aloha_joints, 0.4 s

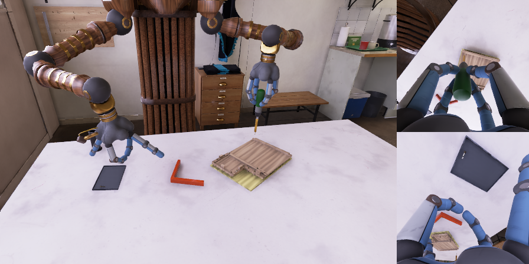R joints 51 72 -92 96 82 -85 -111, 681 -223 105, -7 19 -98, -91 39 14, 4, tips 0 -12 162, 146 0 157, 0 12 162, -146 0 157. L joints 78 80 -87 128 86 -98 -39, 512 375 232, -2 -4 -100, -3 100 -3, 29, tips 0 25 178, 25 0 178, 1 -24 178, -24 0 178. Torso joints 318. Base. Camera 1468 -108 629, -86 18 -48, 19 98 1
[1.364, 1.391, -1.511, 2.226, 1.497, -1.709, -0.688, 0.15, 0.000, 0.025, 0.178, 0.025, 0.000, 0.178, 0.001, -0.024, 0.178, -0.024, 0.000, 0.178, 0.891, 1.261, -1.608, 1.683, 1.438, -1.479, -1.931, 0.02, 0.000, -0.012, 0.162, 0.146, 0.000, 0.157, 0.000, 0.012, 0.162, -0.146, 0.000, 0.157, 0.318, 0.000, 0.000, 0.000]

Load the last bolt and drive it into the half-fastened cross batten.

[1.389, 1.381, -1.530, 2.226, 1.475, -1.704, -0.714, 0.07, 0.003, -0.001, 0.161, -0.017, -0.002, 0.148, 0.000, 0.016, 0.149, 0.010, -0.001, 0.155, 0.869, 1.300, -1.709, 1.649, 1.294, -1.450, -2.240, 0.02, 0.000, -0.011, 0.162, 0.145, 0.000, 0.157, 0.000, 0.012, 0.162, -0.146, 0.000, 0.158, 0.318, 0.000, 0.000, 0.000]
